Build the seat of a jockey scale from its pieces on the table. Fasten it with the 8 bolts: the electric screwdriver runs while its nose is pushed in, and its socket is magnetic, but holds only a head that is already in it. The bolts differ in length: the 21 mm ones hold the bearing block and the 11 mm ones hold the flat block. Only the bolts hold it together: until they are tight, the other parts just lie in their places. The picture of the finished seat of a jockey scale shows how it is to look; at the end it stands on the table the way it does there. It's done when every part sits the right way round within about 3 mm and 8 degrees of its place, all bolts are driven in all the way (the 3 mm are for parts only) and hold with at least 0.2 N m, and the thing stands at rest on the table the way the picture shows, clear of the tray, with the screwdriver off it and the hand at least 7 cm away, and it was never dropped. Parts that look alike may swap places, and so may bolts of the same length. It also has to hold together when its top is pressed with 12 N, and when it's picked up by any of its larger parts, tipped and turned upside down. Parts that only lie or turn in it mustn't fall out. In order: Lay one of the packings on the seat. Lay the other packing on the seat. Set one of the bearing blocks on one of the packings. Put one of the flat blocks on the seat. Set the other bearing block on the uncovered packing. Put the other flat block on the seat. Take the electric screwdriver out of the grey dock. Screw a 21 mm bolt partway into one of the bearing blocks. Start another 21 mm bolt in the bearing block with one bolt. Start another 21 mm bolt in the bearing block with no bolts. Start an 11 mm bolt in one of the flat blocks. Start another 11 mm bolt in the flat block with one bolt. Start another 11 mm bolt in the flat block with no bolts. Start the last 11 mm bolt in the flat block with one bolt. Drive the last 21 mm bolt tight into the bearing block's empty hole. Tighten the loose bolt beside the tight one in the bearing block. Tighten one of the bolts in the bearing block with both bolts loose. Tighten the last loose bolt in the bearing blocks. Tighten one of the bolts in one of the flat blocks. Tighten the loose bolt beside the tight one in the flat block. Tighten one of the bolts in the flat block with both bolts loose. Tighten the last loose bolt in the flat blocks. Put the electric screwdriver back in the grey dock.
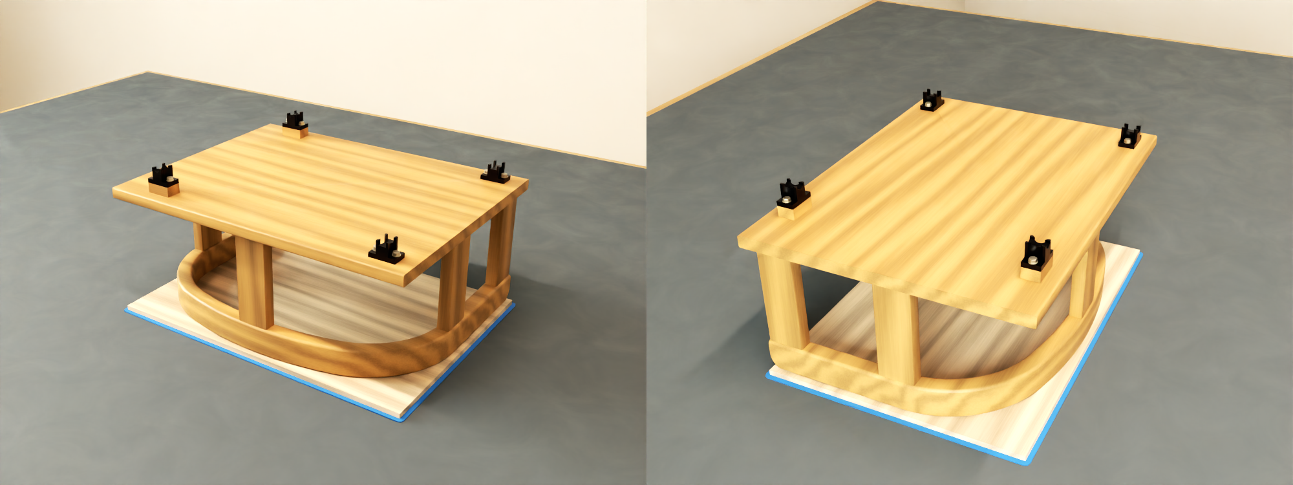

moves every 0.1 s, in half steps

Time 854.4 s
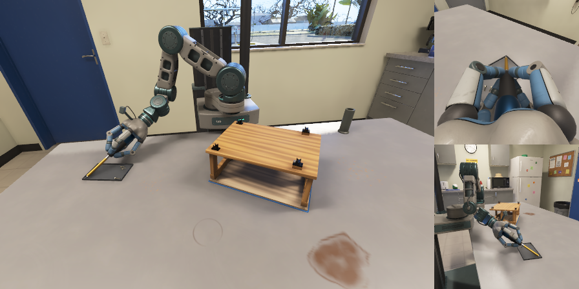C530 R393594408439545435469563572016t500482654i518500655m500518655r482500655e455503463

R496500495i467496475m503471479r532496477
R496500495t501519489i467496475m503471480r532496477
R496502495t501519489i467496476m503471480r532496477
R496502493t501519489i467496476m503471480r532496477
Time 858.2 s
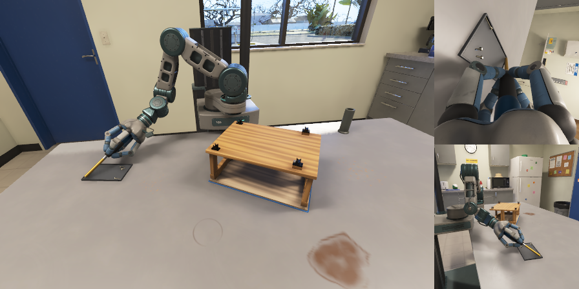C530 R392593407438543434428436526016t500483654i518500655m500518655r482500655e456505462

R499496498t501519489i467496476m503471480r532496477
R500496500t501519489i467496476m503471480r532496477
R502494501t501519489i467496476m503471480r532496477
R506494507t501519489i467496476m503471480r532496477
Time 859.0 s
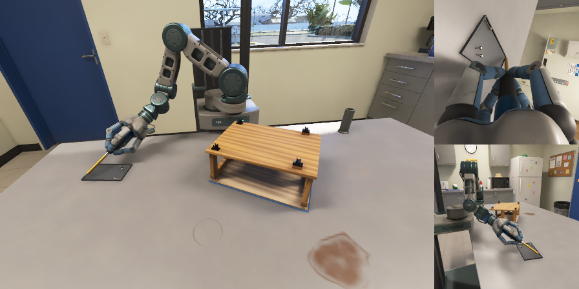C530 R394590408439546435427436524016t500483654i518500655m500518655r482500655e459501462

R492456492520498482500i467496475m503471480r532496477
R484446488527500476500i467496475m503471480r532496477
R477448485530502473500t501519489i467496476m503471480r532496478
R469452484532502473500t501519489i467496476m503471480r532496477
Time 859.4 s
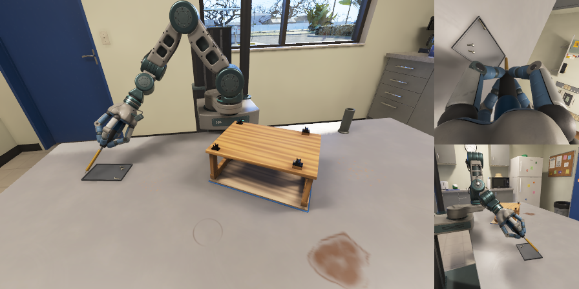C530 R390580406450567445416447512016t500483654i518500655m500518655r482500655e469487453

R466454480532500473500t501519489i467496476m503471480r532496477
R465458476530500473500t501519489i467496476m503471480r532496477
R466462474530500473500t501519489i467496476m503471480r532496478
R464466473531500475500t501519489i467496476m503471480r532496478
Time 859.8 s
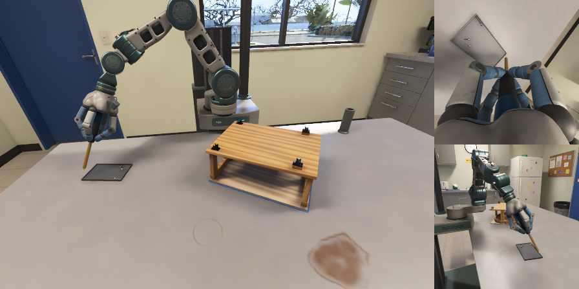C530 R383572401466586463407464502016t500483654i518500655m500518655r482500655e468484445

R463470471531500475500t501519489i467496476m503471480r532496478
R461474469530500473500t501519489i467496476m503471480r532496477
R458478468530500473500t501519489i467496476m503471480r532496478
R456482468530500473500t501519489i467496476m503471480r532496478
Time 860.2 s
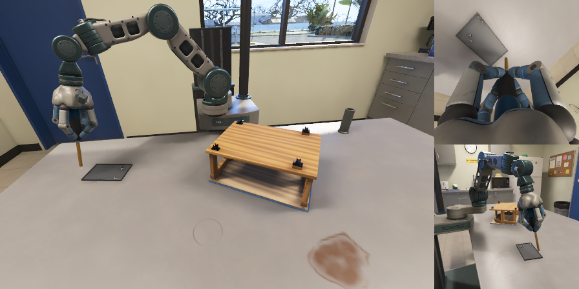C530 R375567395485598484401484496016t500483654i518500655m500518655r482500655e452490436

R458486468528500474500t501519489i467496476m503471480r532496478
R466490474525498479500t501519489i467496476m503471480r532496478
R478494481517498487500t501519489i467496476m503471480r532496478
R492496488507498494500t501519489i467496476m503471480r532496478
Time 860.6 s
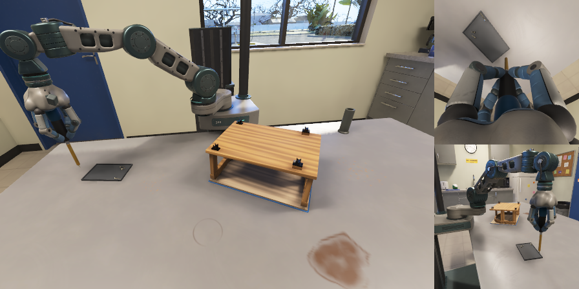C530 R369565390499600500400499495016t500483654i518500655m500518655r482500655e433502427

R498498494501500498500t501519489i467496476m503471480r532496478
Rt501519489i467496476m503471480r532496478
Rt501519489i467496476m503471480r532496478
Rt501519489i467496476m503471480r532496478
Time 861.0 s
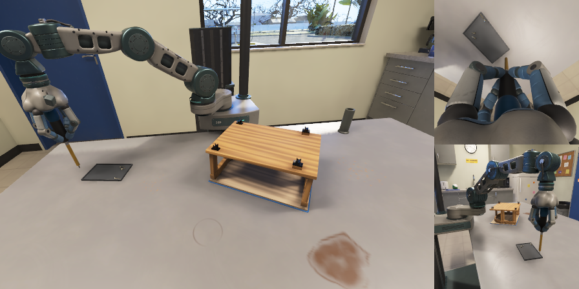C530 R369565390500600500400500495016t500483654i518500655m500518655r482500655e431504426

Rt501519489i467496476m503471480r532496478
Rt501519489i467496476m503471480r532496478
Rt501519489i467496476m503471480r532496478
Rt501519489i467496476m503471480r532496478
Rt501519489i467496476m503471480r532496478
Rt501519489i467496476m503471480r532496478
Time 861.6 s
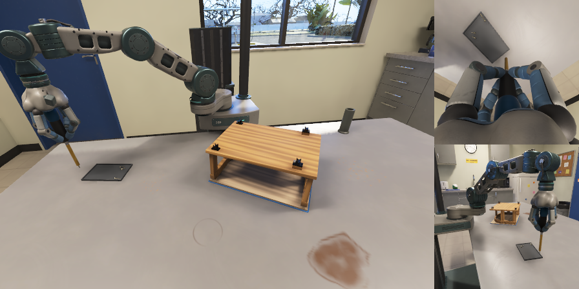C530 R369565390500600500400500495016t500483654i518500655m500518655r482500655e431504426

Rt501519489i467496476m503471480r532496478
Rt501519489i467496476m503471480r532496478
Rt501519489i467496476m503471480r532496478
Rt501519489i467496476m503471480r532496478
Rt501519489i467496476m503471480r532496478
Rt501519489i467496476m503470480r532496478
Rt501519489i467496476m503470480r532496478
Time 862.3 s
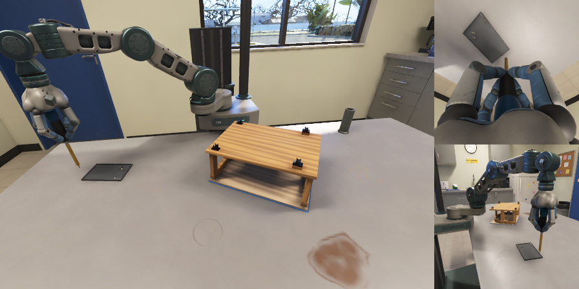C530 R369565390500600500400500495016t500483654i518500655m500518655r482500655e431504426

Ri467496475m503470479r532496477
Ri467496475m503470479r532496477
Ri467496475m503470479r532496477
Rt501519489i467496476m503470480r532496478
Rt501519489i467496476m503470480r532496478
Ri467496475m503470479r532496477
Ri467496475m503470479r532496477
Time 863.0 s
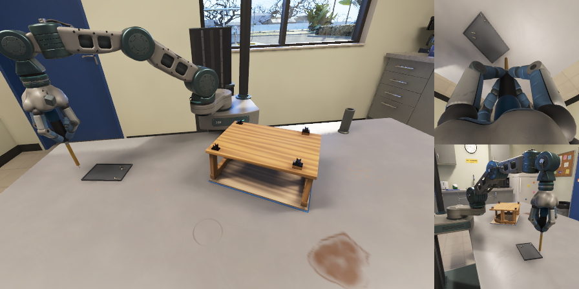C530 R369565390500600500400500495016t500483654i518500655m500518655r482500655e431504426

Ri467496475m503470479r532496477
Rt501519489i467496476m503470480r532496478
Rt501519489i467496476m503470480r532496478
Ri467496475m503470479r532496477
Ri467496475m503470479r532496477
Ri467496475m503470479r532496477
Rt501519489i467496476m503470480r532496478
Rt501519489i467496476m503470480r532496478
Ri467496475m503470479r532496477
Ri467496475m503470479r532496477
Ri467496475m503470479r532496477
Ri467496475m503470479r532496477
Rt501519489i467496476m503470480r532496478
Rt501519489i467496476m503470480r532496478
Ri467496475m503470479r532496477
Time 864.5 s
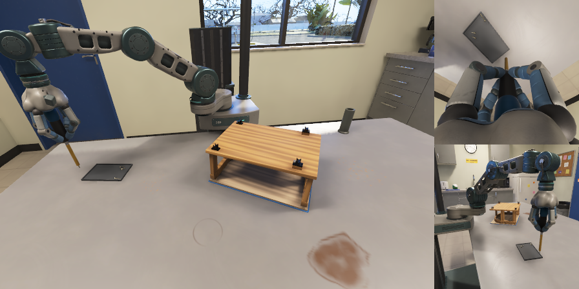C530 R369565390500600500400500495016t500483654i518500655m500518655r482500655e431504426

Ri467496475m503470479r532496477
Ri467496475m503470479r532496477
Ri467496475m504470479r532496477
Rt501519489i467496476m504470479r532496477
Rt501519489i467496476m504470479r532496477
Rt501519489i467496476m504470479r532496477
Ri467496475m504470479r532496477
Rt501519489i467496476m504470479r532496477
Rt501519489i467496476m504470479r532496477
Rt501519489i467496476m504470479r532496477
Rt501519489i467496476m504470479r532496478
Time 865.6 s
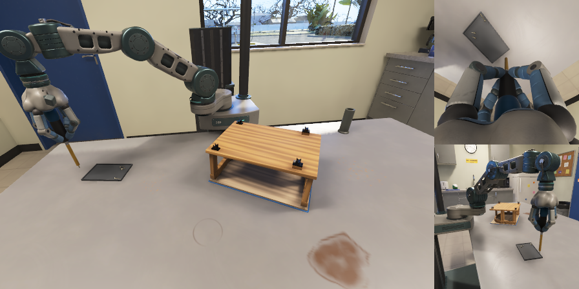C530 R369565390500600500400500495016t500483654i518500655m500518655r482500655e431504426

Rt501519489i467496476m504470479r532496478
Rt501519489i467496476m504470479r532496478
Rt501519489i467496476m504470479r532496477
Rt501519489i467496476m504470479r532496477
Rt501519489i467496476m504470479r532496478
Rt501519489i467496476m504470479r531496478
Rt501519489i467496476m504470479r531496478
Rt501519489i467496476m504470479r532496478
Rt501519489i467496476m504470479r532496478
Rt501519489i467496476m504470479r532496478
Rt501519489i467496476m504470479r531496478
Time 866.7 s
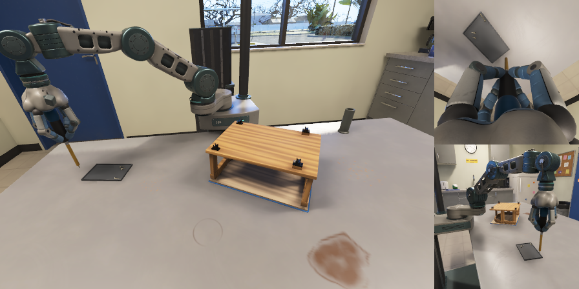C530 R369565390500600500400500495016t500483654i518500655m500518655r482500655e431504426

Rt501519489i467496476m504470479r531496478
R500492500t501519489i467496476m504470479r531496478e501490498
R500476500t501519489i467496476m504470479r532496478e501476498
R500460500t501519489i467496476m504470479r532496478e500460500
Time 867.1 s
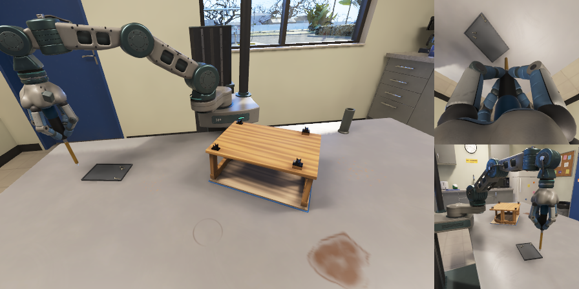C530 R369562390500600500400500495016t500483654i518500655m500518655r482500655e431501426

R501452502t501519489i467496476m504470479r531496478e500452500
R501446502t501519489i467496476m504470479r531496478e500446500
R502448499t501519489i467496476m504470479r531496478e500446500
R502454499t501519489i467496476m504470479r532496478e500454500
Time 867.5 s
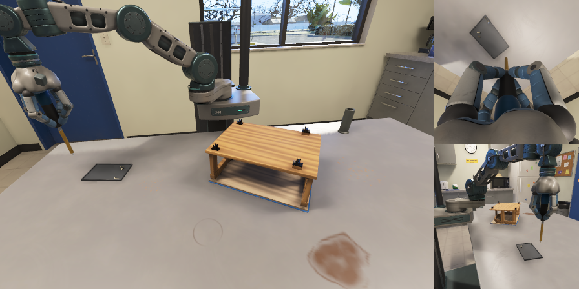C530 R369551390500600500400500495016t500483654i518500655m500518655r482500655e431491426

R501468502t501519489i467496476m504470479r531496478
R500486500t501519489i467496476m504470479r531496478
Rt501519489i467496476m504470479r531496478
Rt501519489i467496476m504470479r531496478
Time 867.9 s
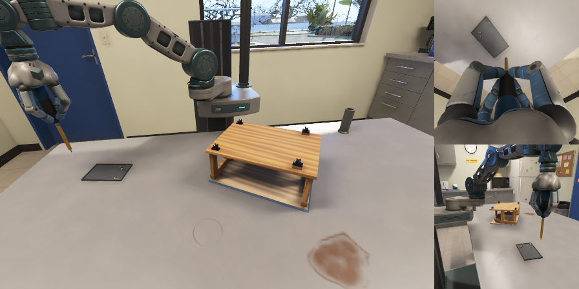C530 R369549390500600500400500495016t500483654i518500655m500518655r482500655e431488426

Rt501519489i467496476m504470479r531496478
Rt501519489i467496476m504470479r531496478
Rt501519489i467496476m504470479r531496478
Rt501519489i467496476m504470479r531496478
R505496503500498500500t501519489i467496476m504470479r531496478
R513494503500496500500t501519489i467496476m504470479r531496478
R539486506500492500500t501519489i467496476m504470479r531496478
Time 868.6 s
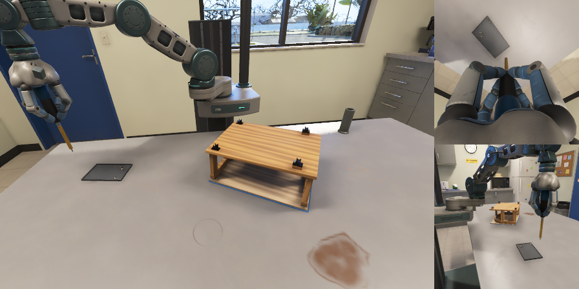C530 R370548390500600500400500493016t500483654i518500655m500518655r482500655e433487426

R565478511500486500500t501519489i467496476m504470479r531496478
R585468516500480500500t501519489i467496476m504470479r531496478
R596464519500476500500t501519489i467496476m504470479r531496478
R598464523502476499500t501519489i467496476m504470479r531496478
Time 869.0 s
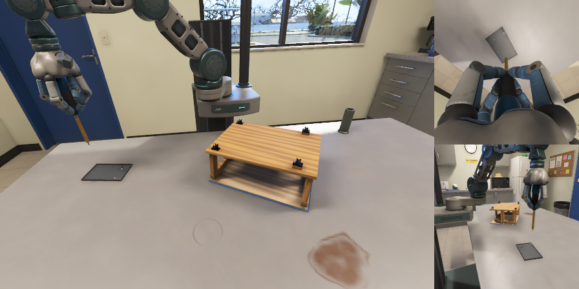C530 R387543393499600500402499479016t500483654i518500655m500518655r482500655e450475430

R598466523502476499500t501519489i467496476m504470479r531496478
R599468523502476499500t501519489i467496476m504470479r531496478
R605472521501476498500t501519489i467496476m504470479r531496478
R608478523501476498500t501519489i467496476m504470479r531496478
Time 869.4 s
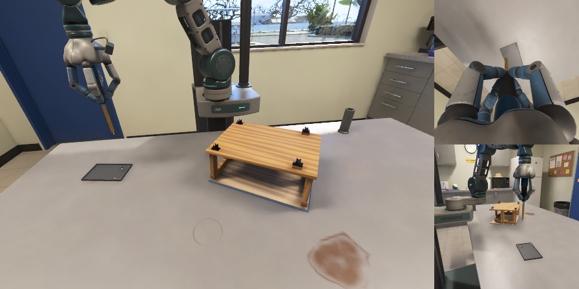C530 R409537398499600500407499462016t500483654i518500655m500518655r482500655e471465436

R606486523502476499500t501519489i467496476m504470479r531496478
R606492523502474499500t501519489i467496476m504470479r531496478
R606494523502474499500t501519489i467496476m504470479r531496478
R609496526501476498500t501519489i467496476m504470479r531496478
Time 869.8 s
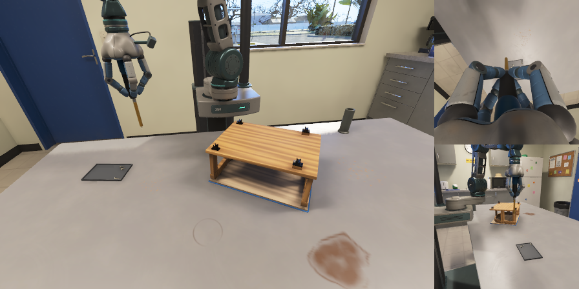C530 R432535403499600500416499445016t500483654i518500655m500518655r482500655e491460444

R609496526501476498500t501519489i467496476m504470479r531496478
R606496525502474499500t501519489i467496476m504470479r531496478
R604496525502474499500t501519489i467496476m504470479r531496478
R606496525501474498500t501519489i467496476m504470479r531496478
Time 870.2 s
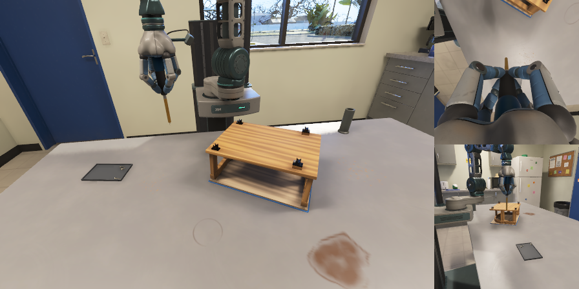C530 R455535408499600500428499430016t500483654i518500655m500518655r482500655e510458455

R608496524501476498500t501519489i467496476m504470479r531496478
R608498524502476499500t501519489i467496476m504470479r531496478
R606498525502474499500t501519489i467496476m504470479r531496478e564506559
R604498524501474498500t501519489i467496476m504470479r531496478
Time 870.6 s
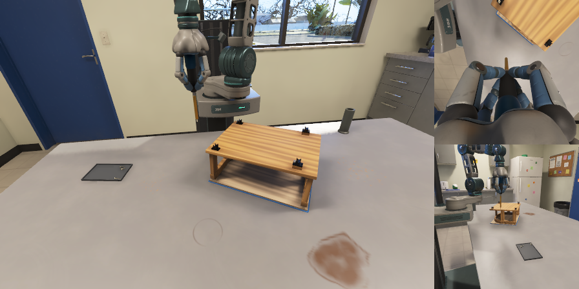C530 R479535413499600500443499418016t500483654i518500655m500518655r482500655e526460468

R604498524501474498500t501519489i467496476m504470479r531496478
R603498522499474498500t501519489i467496476m504470479r531496478
R602500524500476500500t501519489i467496476m504470479r531496478
R586504520500480500500t501519489i467496476m504470479r531496478
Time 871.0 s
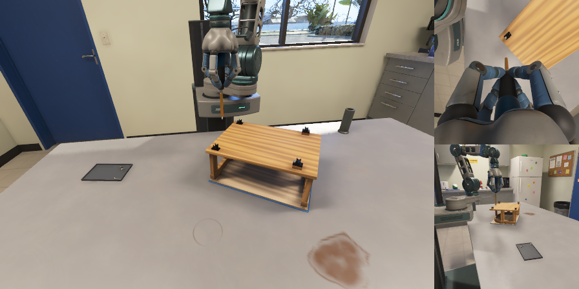C530 R501535418499600500459499409016t500483654i518500655m500518655r482500655e534462483

R564508514501486498500t501519489i467496476m504470479r531496478
R535506507501492498500t501519489i467497476m504470479r531496478
R513504503t501519489i467497476m504470479r531496478
R502502499t501519489i467497476m504470479r531496478
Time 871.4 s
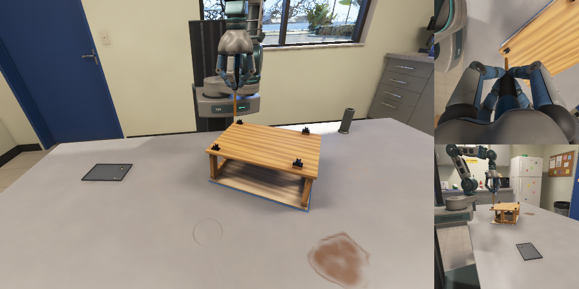C530 R511537420499600500466500406016t500483654i518500655m500518655r482500655e534463488

Rt501519489i467497476m504470478r531496478
Rt501519489i467497476m504470478r531496478
Rt501519489i467497476m504470478r531496478
R500498500t501519489i467497476m504470478r531496478
Rt501519489i467497476m504470478r531496478
Rt501519489i467497476m504469478r531496478
Rt501519489i467497476m504469478r531496478
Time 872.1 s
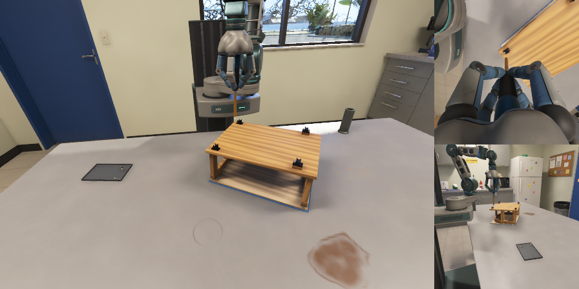C530 R511537420500600500466500406016t500483654i518500655m500518655r482500655e534463488

Rt501519489i467497476m504469478r531496478
Rt501519489i467497476m504469478r531496478
Rt501519489i467497476m504469478r531496478
Rt501519489i467497476m504469478r531496478
Rt501519489i467497476m504469478r531496478
Rt501519489i467497476m504469478r531496478
Rt501519489i467497476m504469478r531496478
Rt501519489i467497476m504469478r531496478
Rt501519489i467497476m504469478r531496478
Rt501519489i467497476m504469478r531496478
Rt501519489i467497476m504469478r531496478
Rt501519489i467497476m504469478r531496478
Rt501519489i467497476m504469478r531496478
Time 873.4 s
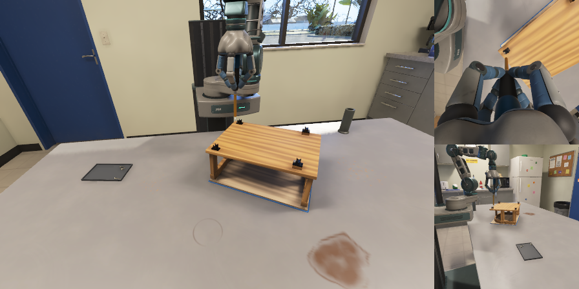C530 R511537420500600500466500406016t500483654i518500655m500518655r482500655e534463488

Rt501519489i467497476m504469478r531496478
Rt501519489i467497476m504469478r531496478
Rt501519489i467497476m504469478r531496478
Rt501519489i467497476m504469478r531497478
Rt501519489i467497476m504469478r531497478
Rt501519489i467497476m504469478r531497478
Rt501519489i467497476m504469478r531497478
Rt501519489i467497476m504469478r531497478
Rt501519489i467497476m504469478r531497478
Rt501519489i467497476m504469478r531497478
Rt501519489i467497476m504469478r531497478
Rt501519489i467497476m504469478r531497478
Rt501519489i467497476m504469478r531497478
Rt501519489i467497476m504469478r531497478
Rt501519489i467497476m504469478r531497478
Rt501519489i467497476m504469478r531497478
Rt501519489i467497476m504469478r531497478
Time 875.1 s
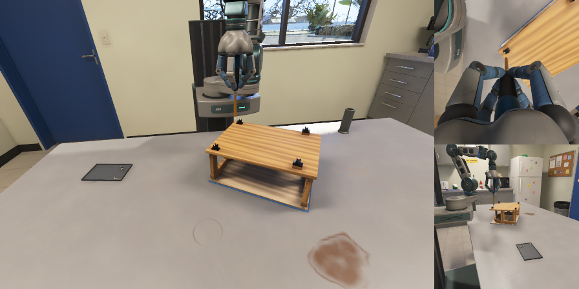C530 R511537420500600500466500406016t500483654i518500655m500518655r482500655e534463488

Rt501519489i467497476m504469478r531497478
Rt501519489i467497476m504469478r531497478
Rt501519489i467497476m504469478r531497478
Rt501519489i467497476m504469478r531497478
Rt501519489i467497476m504469478r531497478
Rt501519489i467497476m504469478r531497478
Rt501519489i467497476m504469478r531497478
Rt501519489i467497476m504469478r531497478
Rt501519489i467497476m504469478r531497478
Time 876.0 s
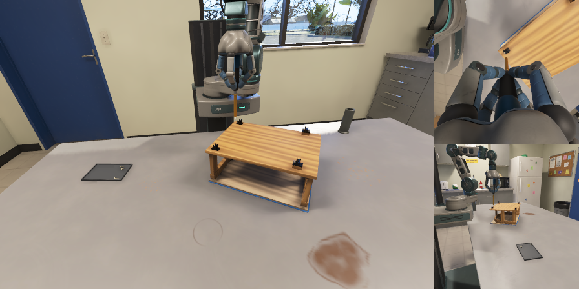C530 R511537420500600500466500406016t500483654i518500655m500518655r482500655e534463488

Rt501519489i467497476m504469478r531497478
Rt501519489i467497476m504469478r531497478
Rt501519489i467497476m504469478r531497478
Rt501519489i467497476m504469478r531497478
Rt501519489i467497476m504469478r531497478
Rt501519489i467497476m504469478r531497478
Rt501519489i467497476m504469478r531497478
Rt501519489i467497476m504469478r531497478
Rt501519489i467497476m504469478r531497478
Rt501519489i467497476m504469478r531497478
Rt501519489i467497476m504469478r531497478
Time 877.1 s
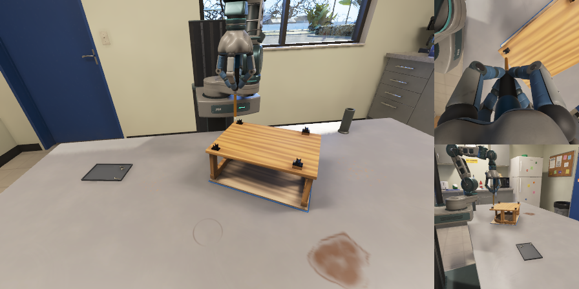C530 R511537420500600500466500406016t500483654i518500655m500518655r482500655e534463488

Rt501519489i467497476m504469478r531497478
Rt501519489i467497476m504469478r531497478
Rt501519489i467497476m504469478r531497478
Rt501519489i467497476m504469478r531497478
Rt501519489i467497476m504469478r531497478
R506498500t501519489i467497476m504469478r531497478
R513500501t501519489i467497476m504469478r531497478
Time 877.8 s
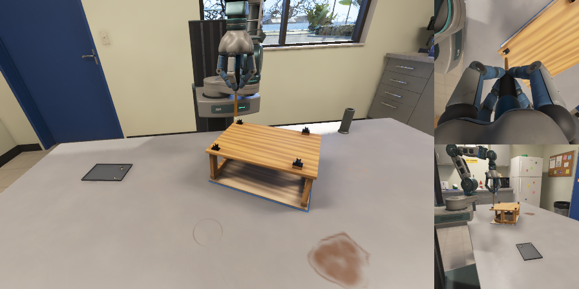C530 R512537420500600500466500406016t500483654i518500655m500518655r482500655e534463488

R518500504t501519489i467497476m504469478r531497478
R520498505t501519489i467497476m504469477r531497478
R522498504t501519489i467497476m504469477r531497478
R519500503t501519489i467497476m504469477r531497478
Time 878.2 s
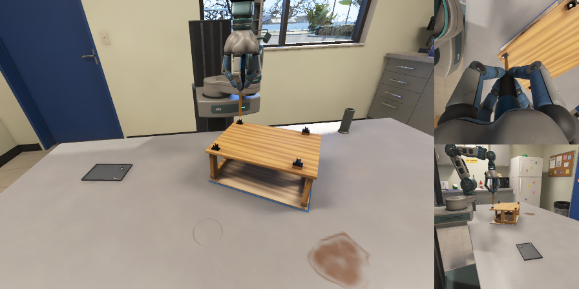C530 R516537421500600500466500406016t500483654i518500655m500518655r482500655e534463490

R513506501t501519489i467497476m504469478r531497478
R506510500t501519489i467497476m504469477r531497478
R502510499t501519489i467497476m504469477r531497478
R499510498t501519489i467497476m504469477r531497478
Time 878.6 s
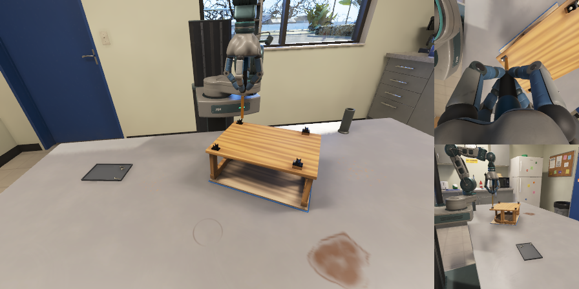C530 R517539421500600500466500406016t500483654i518500655m500518655r482500655e534463490

R499508498t501519489i467497476m504469477r531497478
R500506500t501519489i467497476m504469477r531497478
Rt501519489i467497476m504469477r531497478
Rt501519489i467497476m504469477r531497478
Rt501519489i467497476m504469477r531497478
Rt501519489i467497476m504469477r531497478
Rt501519489i467497476m504469477r531497478
Rt501519489i467497476m504469477r531497478
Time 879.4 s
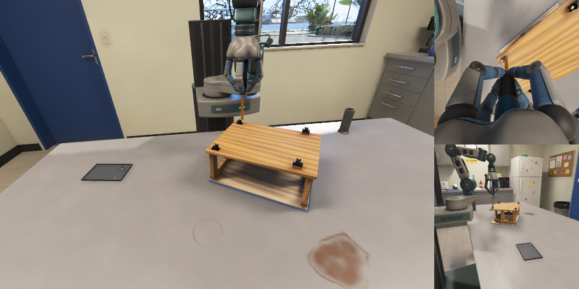C530 R517541421500600500466500406016t500483654i518500655m500518655r482500655e534462490

R498498501t501519489i467497476m504469477r531497478
R498500501t501519489i467497476m504469477r531497478
R498502501t501519489i467497476m504469477r531497478
R498502501t501519489i467497476m504469477r531497478
R498502501t501519489i467497476m504469477r531497478
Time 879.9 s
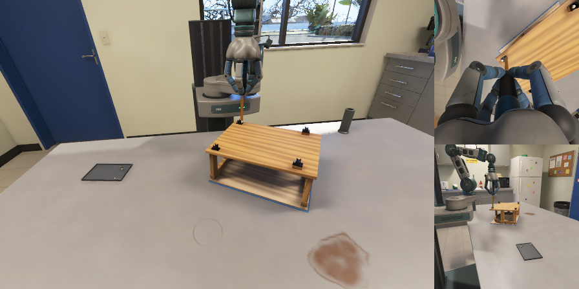C530 R517541421500600500466500406016t500483654i518500655m500518655r482500655e534462490

R500502500t501519489i467497476m504469477r531497478
R500502500t501519489i467497476m504469477r531497478
Rt501519489i467497476m504469477r531497478
Rt501519489i467497476m504469477r531497478
Rt501519489i467497476m504469477r531497478
Rt501519489i467497476m504469477r531497478
Rt501519489i467497476m504469477r531497478
Rt501519489i467497476m504469477r531497478
Rt501519489i467497476m504469477r531497478
Rt501519489i467497476m504469477r531497478
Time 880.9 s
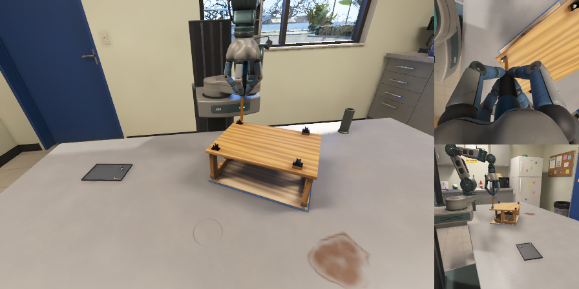C530 R517542421500600500466500406016t500483654i518500655m500518655r482500655e534462490

R501498502t501519489i467497476m504469477r531497478
Rt501519489i467497476m504469477r531497478
Rt501519489i467497476m504469477r531497478
Rt501519489i467497476m504469477r531497478
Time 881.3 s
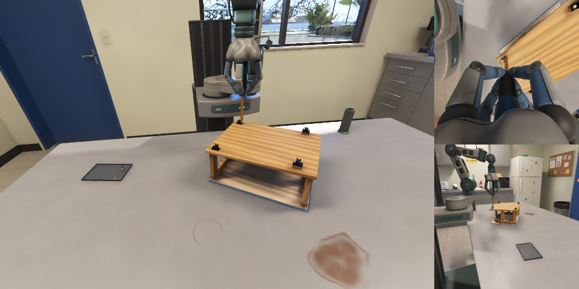C530 R517542421500600500466500406016t500483654i518500655m500518655r482500655e534463490

Rt501519489i467497476m504469477r531497478
Rt501519489i467497476m504469477r531497478
Rt501519489i467497476m504469477r531497478
R500500500t501519489i467497476m504469477r531497478
Rt501519489i467497476m504469477r531497478
R502500501t501519489i467497476m504469477r531497478
Rt501519489i467497476m504469477r531497478
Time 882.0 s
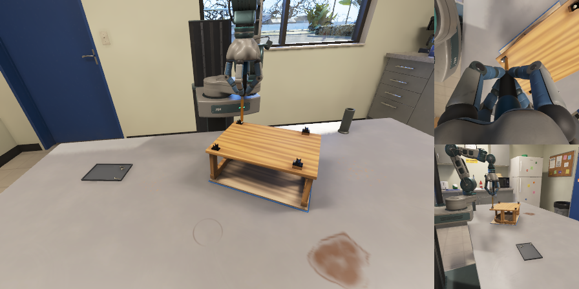C530 R517542421500600500466500406016t500483654i518500655m500518655r482500655e534462490

R502500499t501519489i467497476m504469477r531497478
R500502500t501519489i467497476m504469477r531497478
R500502500t501519489i467497476m504469477r531497478
R500502500t501519489i467497476m504469477r531497478
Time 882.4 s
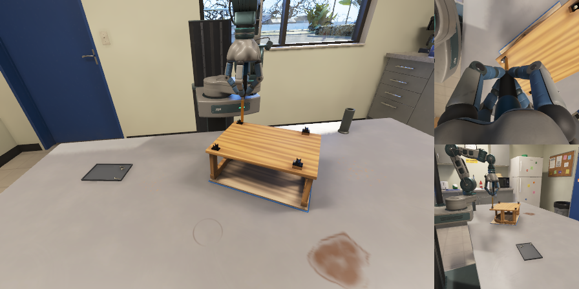C530 R518543421500600500466500406016t500483654i518500655m500518655r482500655e534462490

Rt501519489i467497476m504469477r531497478
Rt501519489i467497476m504469477r531497478
Rt501519489i467497476m504469477r531497478
Rt501519489i467497476m504469477r531497478
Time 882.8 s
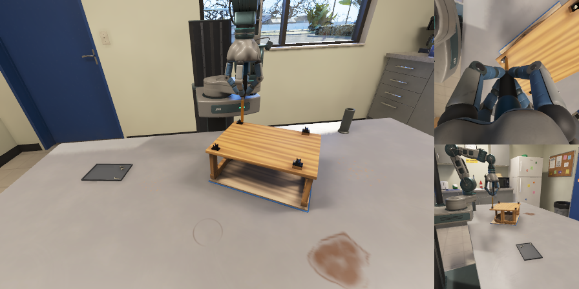C530 R518543421500600500466500406016t500483654i518500655m500518655r482500655e534462490

Rt501519489i467497476m504469477r531497478
Rt501519489i467497476m504469477r531497478
R500500500t501519489i467497476m504469477r531497478
Rt501519489i467497477m504469477r531497478
